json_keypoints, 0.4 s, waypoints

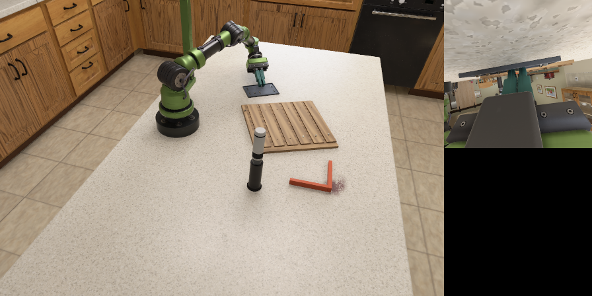R 255 386 22, 42 -73 -53, 87 50 0, 6. Camera 465 -930 772, -22 72 -66, 95 30 1
{"arm": {"points": [204.4, 474.0, 85.7, 244.0, 379.3, 22.1, 266.7, 392.4, 22.2]}}

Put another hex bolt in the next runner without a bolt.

{"arm": {"points": [214.7, 467.1, 113.9, 249.5, 373.4, 46.7, 267.6, 382.3, 46.7]}}
